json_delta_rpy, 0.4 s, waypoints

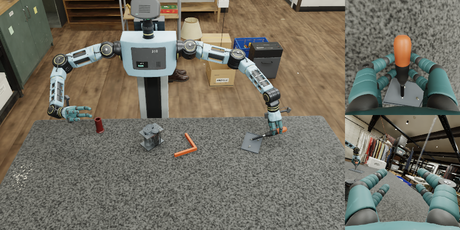R 503 -308 262, 47 83 30, 75 -56 36, 59, tips 19 -38 131, 19 37 131, -19 37 131, -19 -37 130. L 431 710 69, 21 25 -94, 98 -5 20, 24, tips 19 20 131, 19 -20 130, -19 -19 130, -19 19 130. Base. Camera 1596 121 1146, -77 1 -63, 1 100 0

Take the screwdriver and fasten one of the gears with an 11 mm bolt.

{"right": {"position": {"x": 0.1, "y": 0.1, "z": 0.0}, "rotation": {"roll": 0.1, "pitch": 0.0, "yaw": 0.0}, "thumb": {"thumb_x": 0.0, "thumb_y": -0.2, "thumb_z": 0.0}, "index": {"index_x": 0.0, "index_y": 0.3, "index_z": 0.0}, "middle": {"middle_x": 0.0, "middle_y": -0.4, "middle_z": 0.0}, "ring": {"ring_x": 0.0, "ring_y": -0.4, "ring_z": 0.0}}, "left": {"position": {"x": 0.0, "y": 2.0, "z": 4.0}, "rotation": {"roll": -0.1, "pitch": 0.0, "yaw": 0.0}, "grip": 0.08, "thumb": {"thumb_x": -0.5, "thumb_y": -24.4, "thumb_z": -9.7}, "index": {"index_x": -1.0, "index_y": 36.9, "index_z": -22.9}, "middle": {"middle_x": -1.0, "middle_y": 33.8, "middle_z": -18.0}, "ring": {"ring_x": -1.0, "ring_y": -34.1, "ring_z": -19.0}}}
